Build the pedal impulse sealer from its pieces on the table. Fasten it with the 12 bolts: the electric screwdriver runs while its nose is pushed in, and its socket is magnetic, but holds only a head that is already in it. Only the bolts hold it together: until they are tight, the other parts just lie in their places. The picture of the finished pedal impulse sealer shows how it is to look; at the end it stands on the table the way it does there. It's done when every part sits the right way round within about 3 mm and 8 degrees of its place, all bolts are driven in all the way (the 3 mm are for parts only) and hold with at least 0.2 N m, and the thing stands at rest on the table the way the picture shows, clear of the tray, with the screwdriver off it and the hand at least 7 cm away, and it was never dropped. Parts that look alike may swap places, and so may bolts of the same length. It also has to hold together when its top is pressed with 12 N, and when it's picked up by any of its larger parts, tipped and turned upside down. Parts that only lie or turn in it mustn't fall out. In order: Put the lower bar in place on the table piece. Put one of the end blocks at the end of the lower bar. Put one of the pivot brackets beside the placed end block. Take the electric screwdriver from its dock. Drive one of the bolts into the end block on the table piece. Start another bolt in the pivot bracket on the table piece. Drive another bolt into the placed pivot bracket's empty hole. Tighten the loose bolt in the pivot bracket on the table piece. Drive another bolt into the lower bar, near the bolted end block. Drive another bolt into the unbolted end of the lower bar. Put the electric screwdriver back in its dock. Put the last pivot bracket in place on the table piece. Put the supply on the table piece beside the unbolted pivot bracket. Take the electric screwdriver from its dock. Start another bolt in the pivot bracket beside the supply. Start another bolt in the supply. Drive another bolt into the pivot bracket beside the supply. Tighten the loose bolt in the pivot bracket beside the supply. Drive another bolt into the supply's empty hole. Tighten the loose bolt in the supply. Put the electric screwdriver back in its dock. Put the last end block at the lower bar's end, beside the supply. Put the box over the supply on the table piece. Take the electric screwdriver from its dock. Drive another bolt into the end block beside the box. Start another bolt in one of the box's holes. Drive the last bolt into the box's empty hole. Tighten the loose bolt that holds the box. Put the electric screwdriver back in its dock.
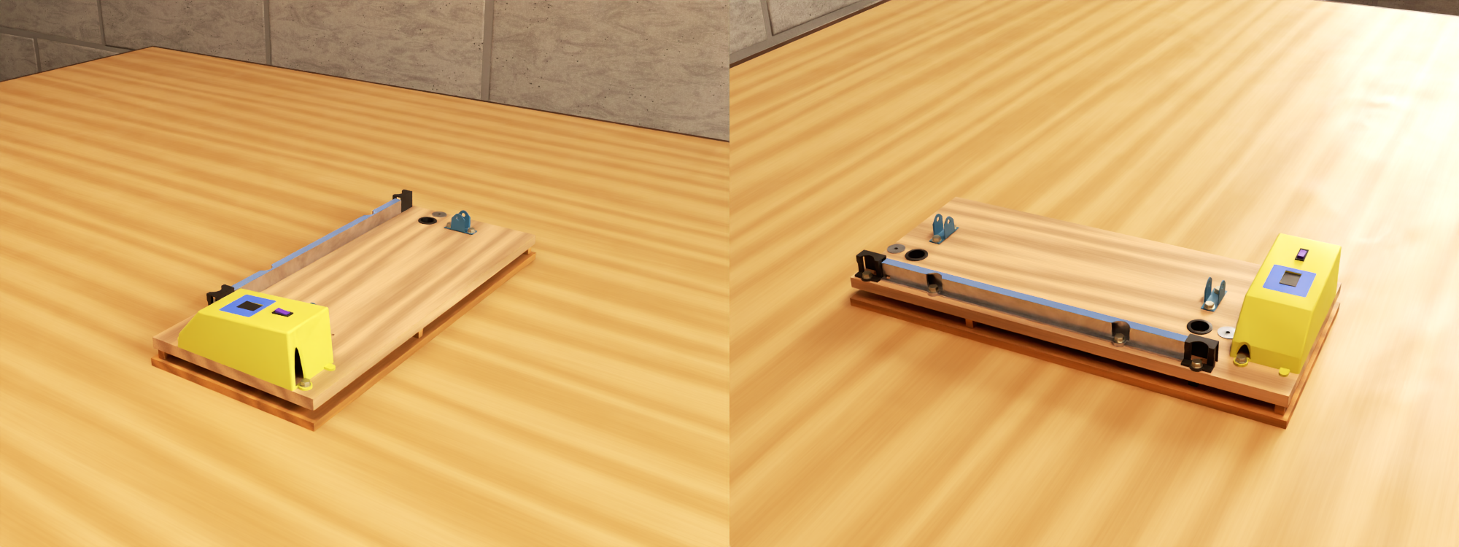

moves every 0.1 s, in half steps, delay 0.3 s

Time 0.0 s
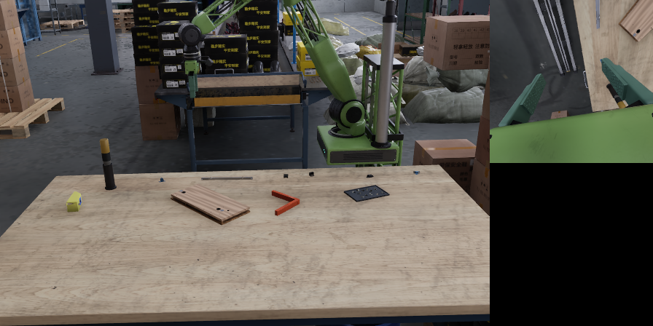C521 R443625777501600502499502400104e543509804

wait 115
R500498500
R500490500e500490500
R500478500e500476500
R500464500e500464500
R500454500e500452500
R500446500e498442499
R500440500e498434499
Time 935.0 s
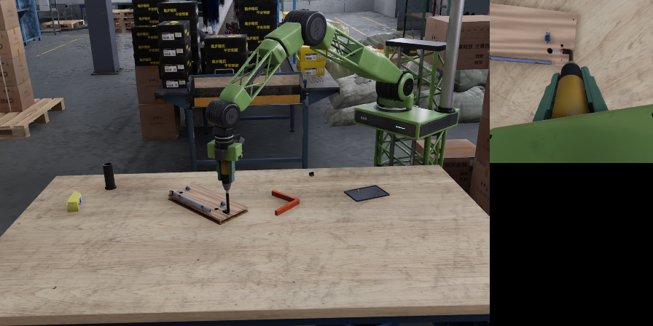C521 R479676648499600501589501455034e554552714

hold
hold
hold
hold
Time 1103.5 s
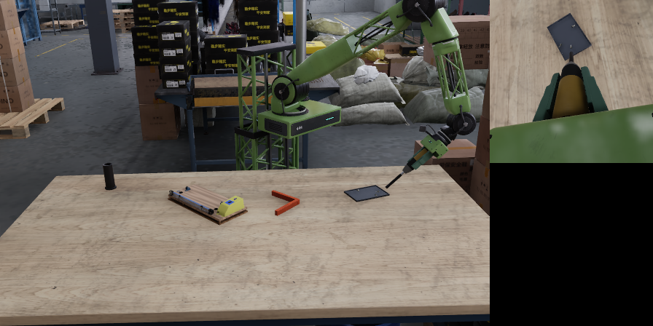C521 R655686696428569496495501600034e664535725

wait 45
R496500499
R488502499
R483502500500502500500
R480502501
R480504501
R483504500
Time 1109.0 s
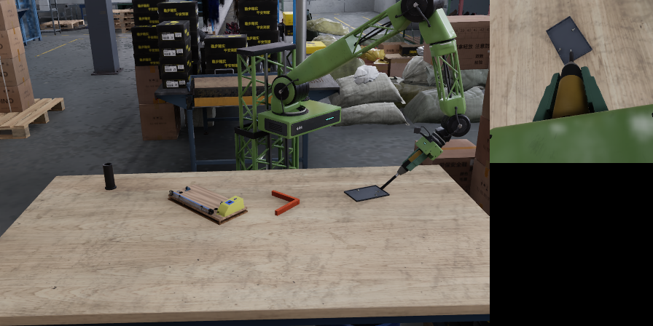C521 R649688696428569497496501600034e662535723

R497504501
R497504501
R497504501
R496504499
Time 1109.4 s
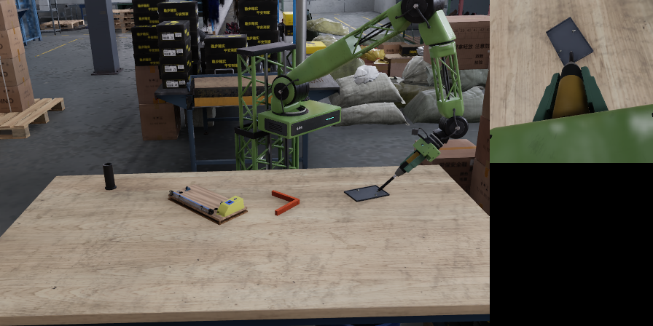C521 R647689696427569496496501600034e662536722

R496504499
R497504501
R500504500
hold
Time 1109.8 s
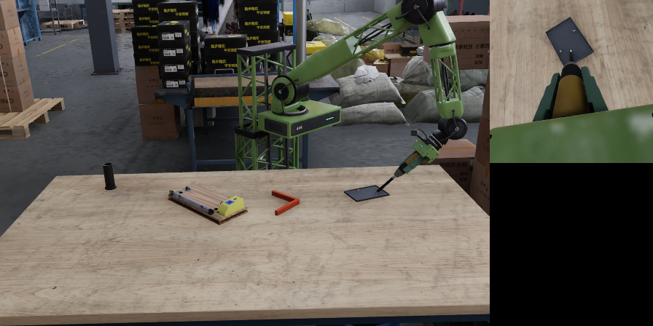C521 R647690695427568496496501600034e663537721

hold
hold
hold
hold
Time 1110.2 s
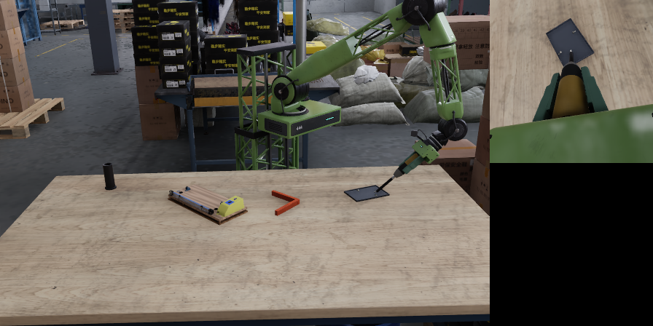C521 R646690696426567496496501600034e663538721

R499502502501498496500
R497502505501492496500
R496500509501484496500
R494500515501478496500
R495500518501474496500
R494500520501474498500
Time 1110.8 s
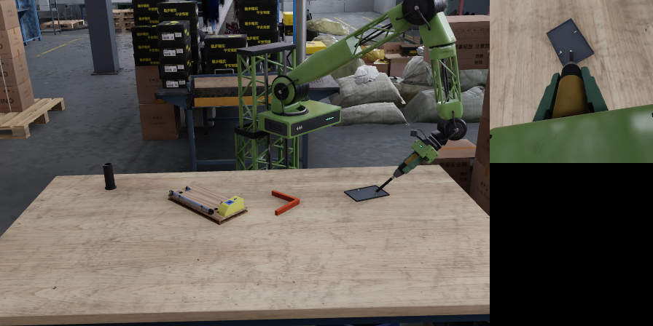C521 R646690697427567492490501599034e664536723

R493500517501478498500
R490500508502486497500
R487502498
R485502494
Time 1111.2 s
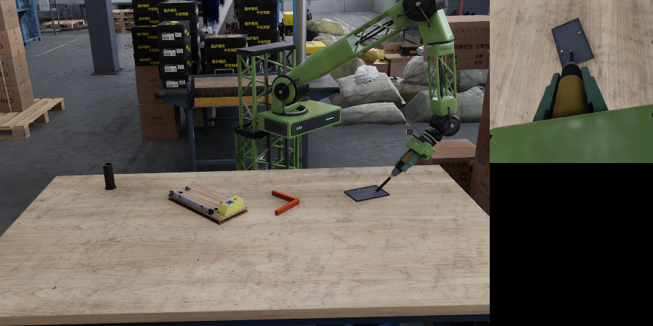C521 R644690700430568478471501596034e666534729

R486502495
R483502496
R483502493
R485502494
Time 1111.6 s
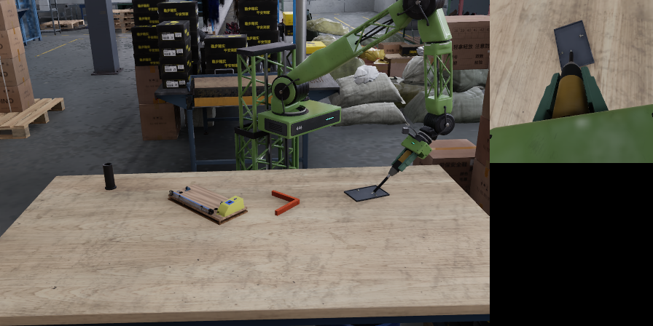C521 R642690700430568477469500595034e665533729

R485502494
R485502494499500497500
R485502494
R485502497
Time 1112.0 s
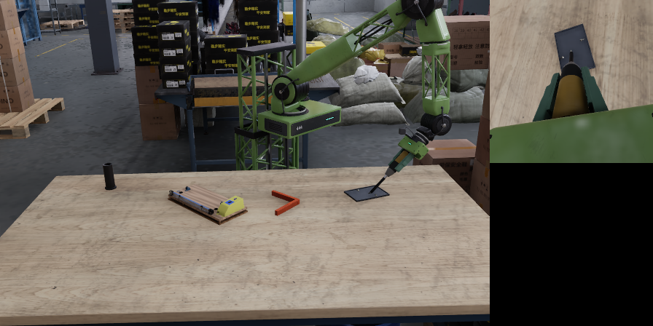C521 R638690699430568477469501595034e663533726

R483502496
R485502494
R485502494
R486502495
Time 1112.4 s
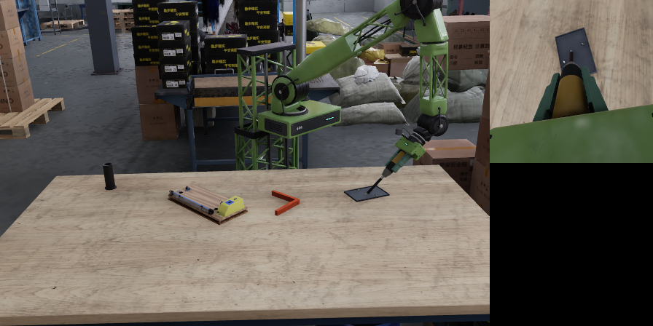C521 R635690698430568476469501595034e661533725

R485502497
R483502496
R483500496
R485502494
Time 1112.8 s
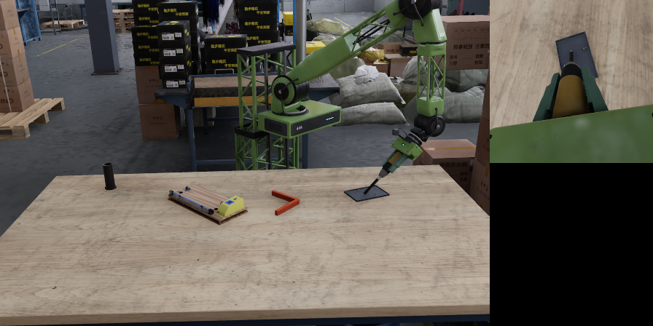C521 R631690697430568477469501595034e660532723

R485502494
R485502494
R486500495
R485500494
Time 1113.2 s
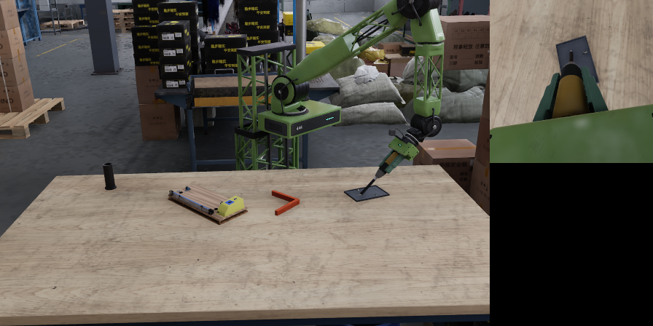C521 R628690696430568477469501595034e658532721

R483502496
R483502496
R485502497
hold
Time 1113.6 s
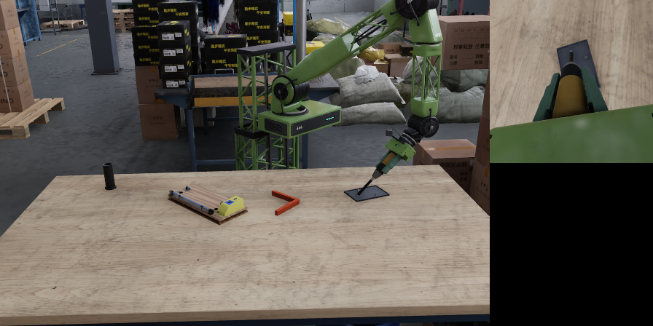C521 R624690694430568477469501595034e655531719

hold
hold
hold
hold
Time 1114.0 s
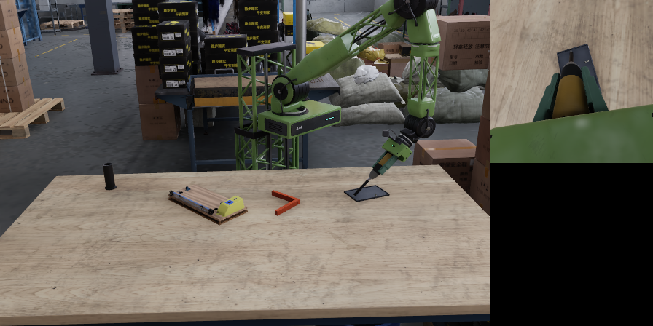C521 R622690694430568477469501595034e655531718

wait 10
R497502498
R495502497496506495500
R497502498481522489500
R500502500467534487500
R500502500463538487500
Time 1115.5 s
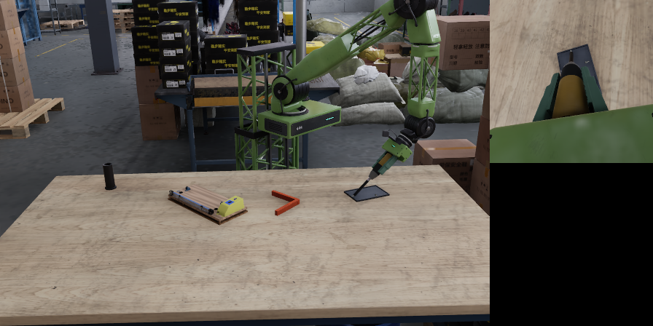C521 R621690694430568477473505596034e654531717

R500504500469532489500
R498502499484516492500
R500502500504496498500
R498502499528472505500
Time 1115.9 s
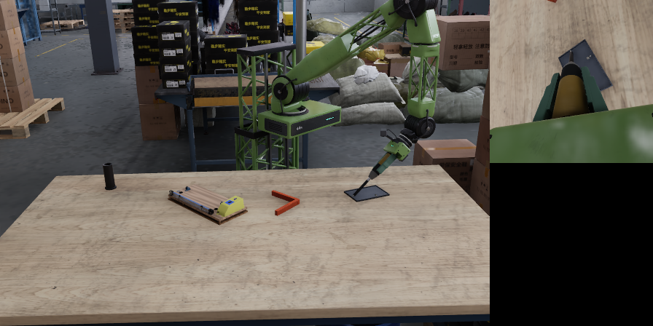C521 R621690693430568478496528596034e654531717

R498502499544456510500
R498502499550450512500
R500502500551448513500
R498502499551448513500
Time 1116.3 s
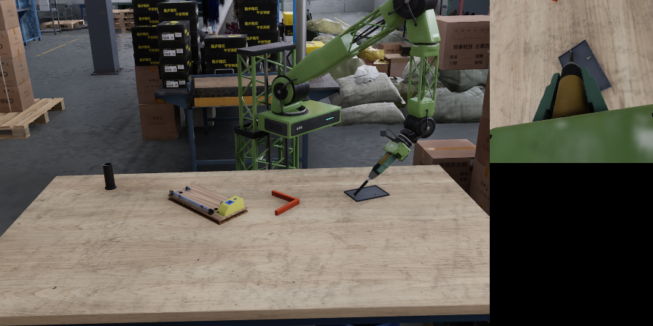C521 R621690693430568477475507597034e654531717

R498502499544456510500
R498502499523476506500
R500502500500500500500
R500502500475526490500
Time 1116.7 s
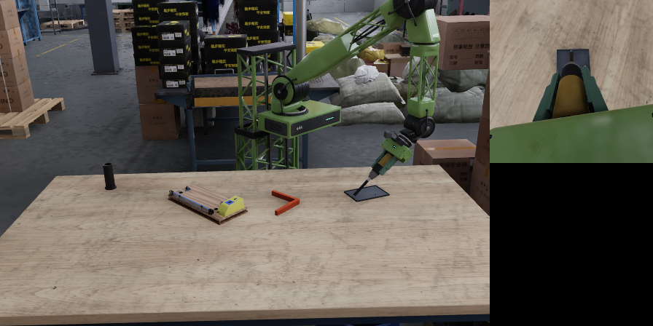C521 R621690694431569477447475581034e653531717

R499502502457544485500
R499502502451550483500
R500502500455546484500
R498502499467534487500
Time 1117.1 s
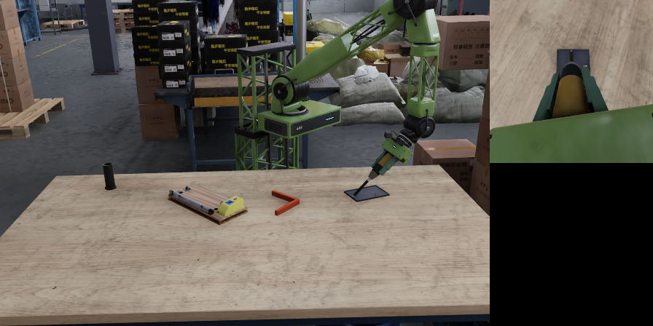C521 R621690694431568477460490591034e654531717

R500502500487512494500
R500504500515484506500
R503506499536466515500
R503508499539462517500
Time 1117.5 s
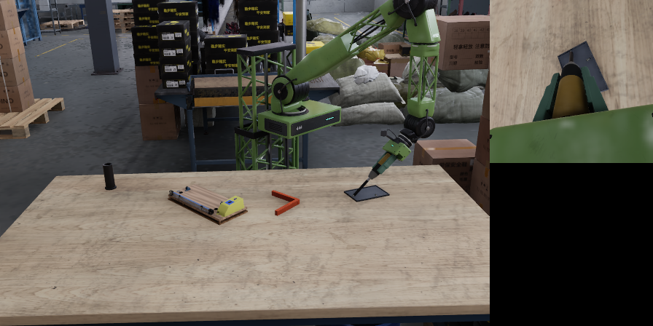C521 R621690694430568477483515597034e654531717

R502508501526474515500
R503508502494502505500
R503510502467524499500
R504512501458532498500
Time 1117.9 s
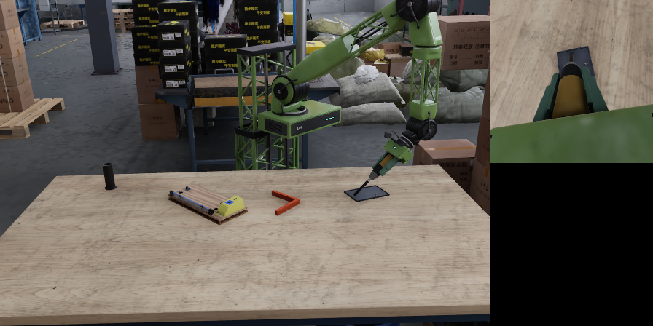C521 R622691694427564476461489591034e657535717

R504512501470522501500
R502510501500498510500
R502510501525480517500
R502510501533476520500
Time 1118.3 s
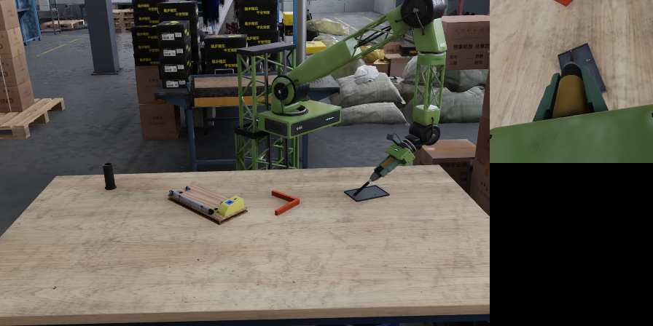C521 R623693694422557475478512597034e663541718

R503510499520484516500
R503512499493500510500
R500512500478508504500
R498506499486506500500
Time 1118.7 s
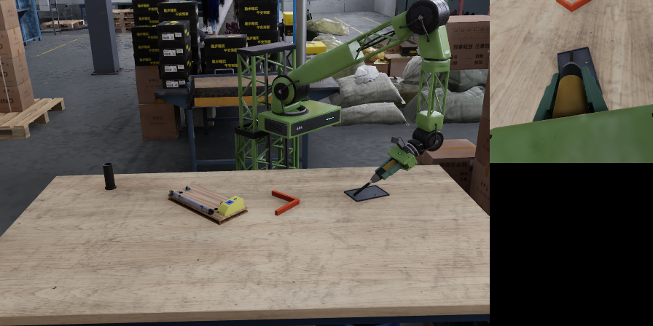C521 R624695694418551474465492593034e667547718

hold
hold
hold
R497500501
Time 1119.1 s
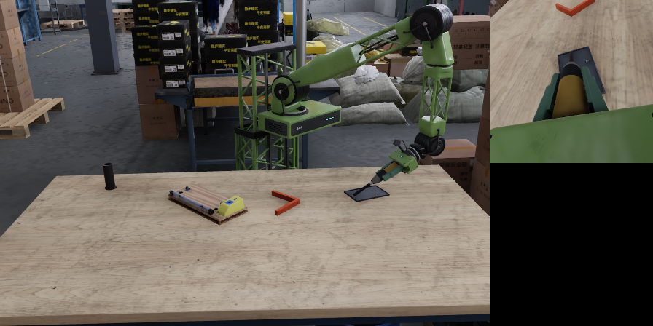C521 R624696694416546473469501595034e670551717

R498498499
R500496500
R502494501501500498500
R502486501502500494500
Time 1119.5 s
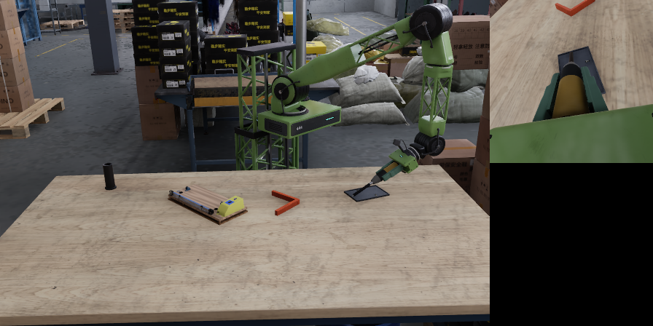C521 R625696695416546472469501595034e670550718

R499474502503500488500
R490462500505500479500
R484456502508500474500
R482454505511500469500
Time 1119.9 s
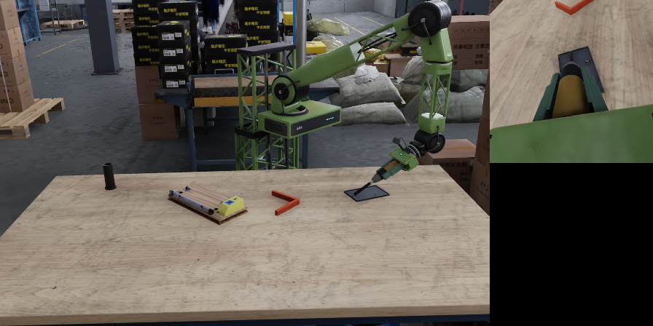C521 R625692695419553473469501595034e667545719

R482456509510500468500
R482462512509500470500
R486474510508500474500
R490482508507500483500
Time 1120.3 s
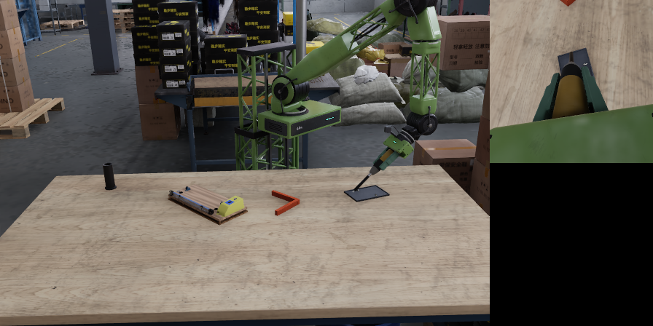C521 R621683696434572478469501595034e651524721

R494488505504500491500
R498494503
hold
hold
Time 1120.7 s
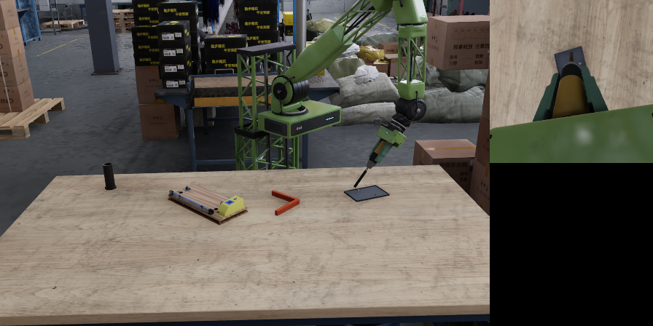C521 R619679698443580481469501595034e640514723

hold
hold
hold
hold
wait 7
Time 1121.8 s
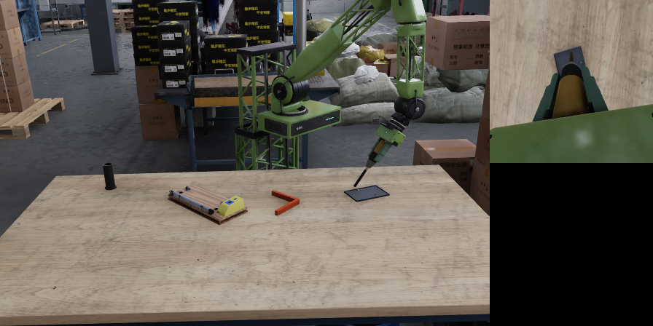C521 R619680698443580481469501595034e640514723

hold
hold
hold
hold
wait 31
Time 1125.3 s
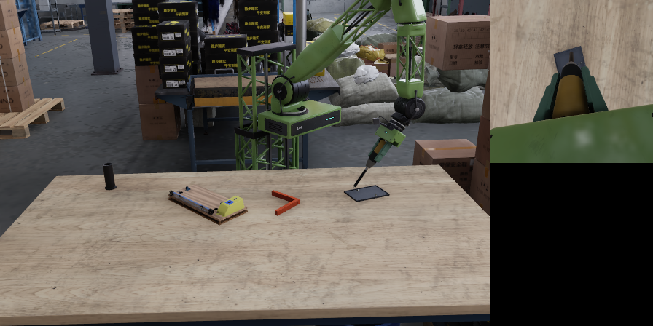C521 R619680698443580481469501595034e640514723

R501494498501500498500
R503484492
R507474476502498494500
R518472449505496489500
R523474426510492482500
R529476415511488476500
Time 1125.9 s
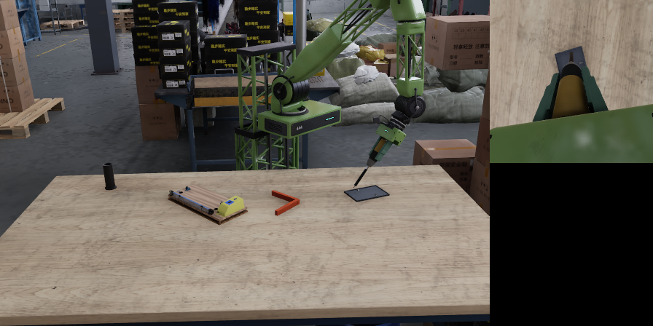C521 R620677695445582481469501595034e637511724

R531474412512486472500
R532476410512486472500
R533480409512488472500
R531482412511488473500
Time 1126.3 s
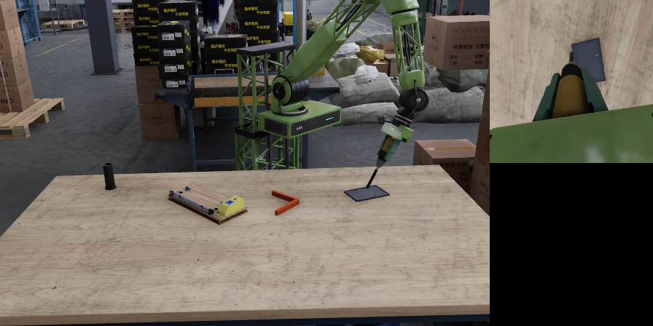C521 R627671676463592486460498592034e624506720

R530482414511488473500
R531482415511488473500
R531480419510488475500
R526482430509490480500
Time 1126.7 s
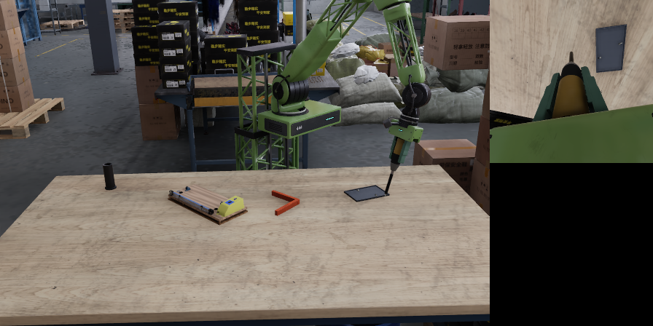C521 R633667659481598492453498588034e613505713

R519486443506494485500
R517490458504496491500
R512492472502498494500
R506494485
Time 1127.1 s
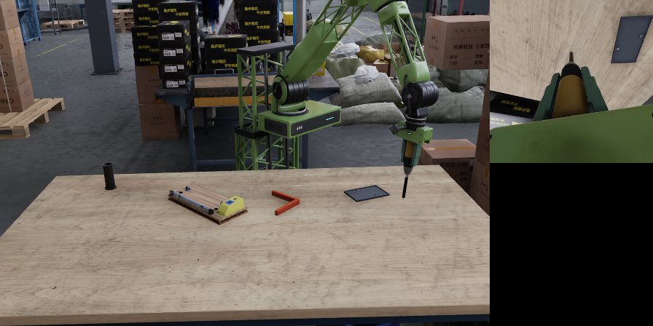C521 R639664644496600498447499585034e607508706

hold
hold
hold
hold
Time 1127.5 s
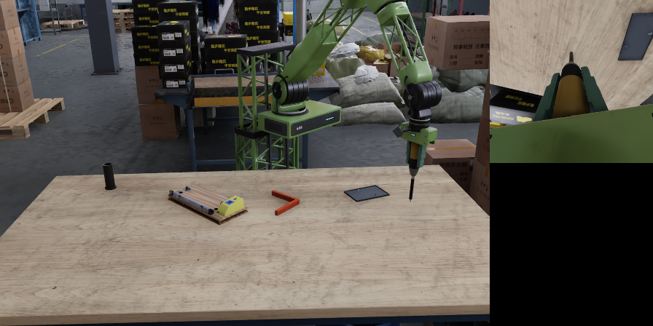C521 R640663640499600499446500584034e607509704

B500500499
B500501494
B501502485
R500498500 B503503476
B504505467
B505507458
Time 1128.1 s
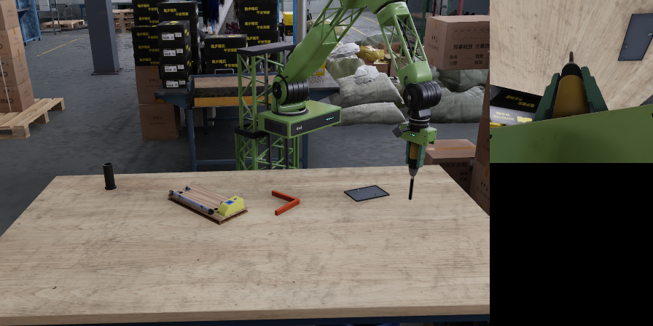C521 R638663639499600499447500585034e605509703

B506508451
B506509444
B506510437
B507511432
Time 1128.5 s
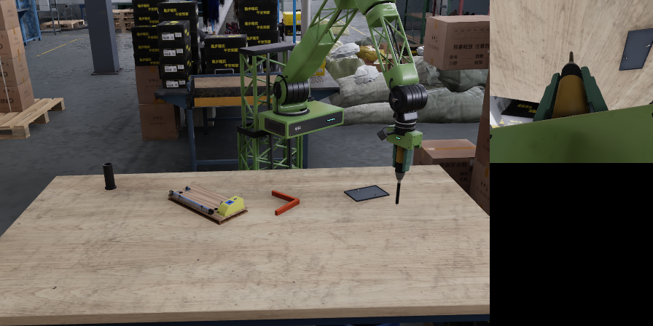C521 R617663628499600499459500591034e593509696

B506512427
B505514424
B506515422
B505516420
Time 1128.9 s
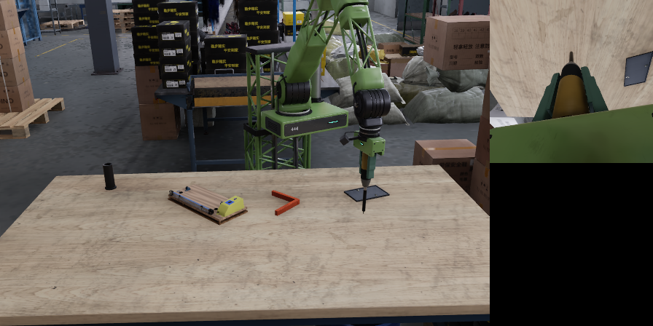C521 R580663617499600500478500598034e570510689

B503516420
B503515421
B502515423
B501515426
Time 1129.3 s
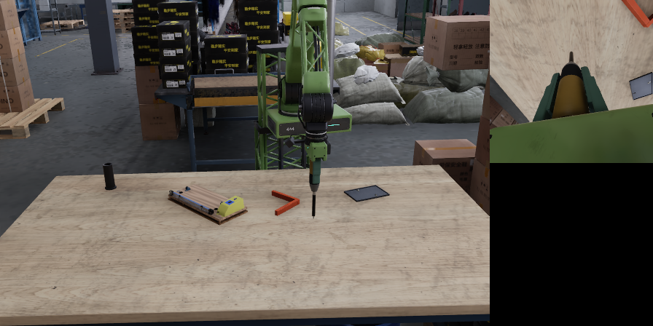C521 R541663615499600500499500600034e544510688

B500514430
B499512435
B499511440
B498510447
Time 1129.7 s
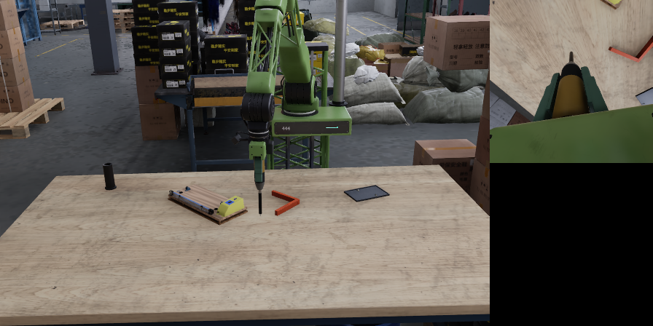C521 R500663624499600500523500597034e520509695

B498508455
B499506463
B498505472
B498503481
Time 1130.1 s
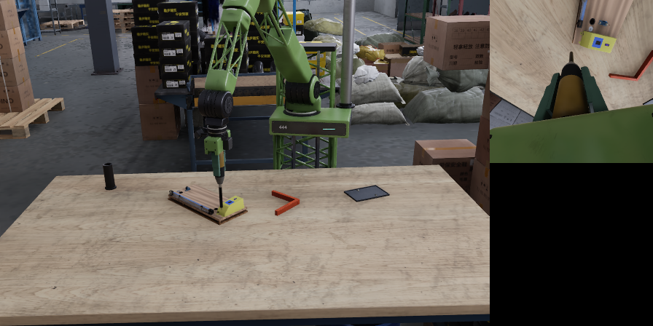C521 R468663640499600500541500591034e503509704

B500502490
hold
hold
hold
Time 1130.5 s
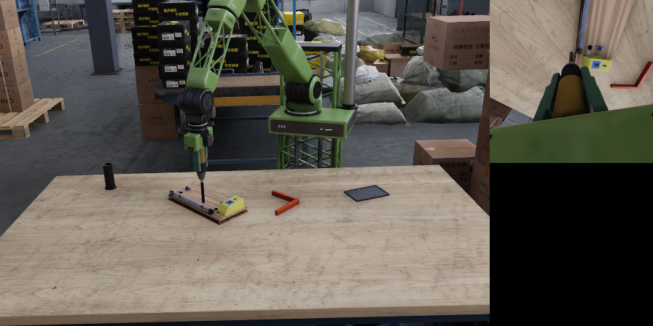C521 R458663647499600500547500588034e497509708

hold
hold
hold
hold
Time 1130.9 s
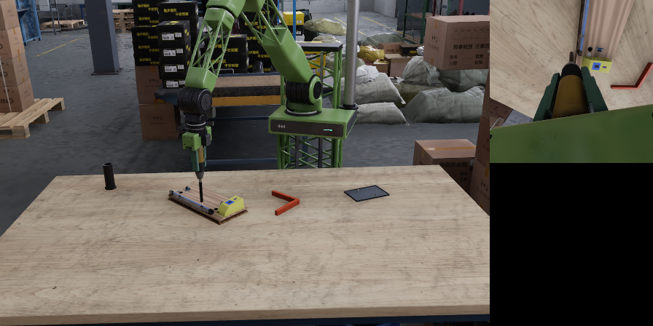C521 R458663647499600501547500588034e497509708

hold
hold
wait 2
R500502500
R503512499
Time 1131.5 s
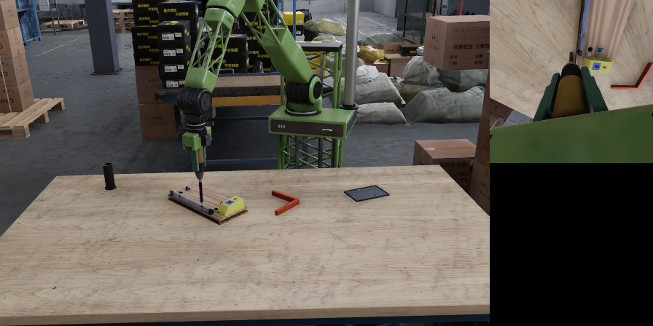C521 R458663647499600501547500588034e497509708

R504520501500498500500
R506522499
R504516498
R501508498
hold
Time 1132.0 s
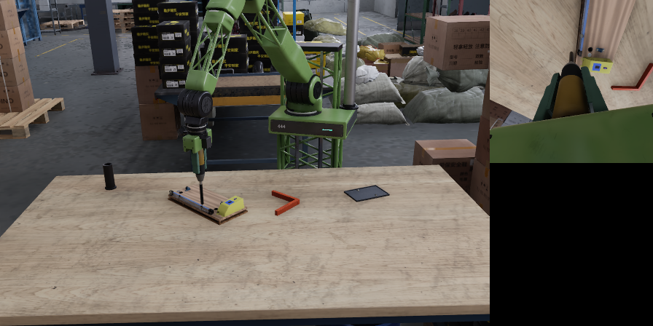C521 R458666647499600501546500589034e496512706

hold
hold
hold
hold
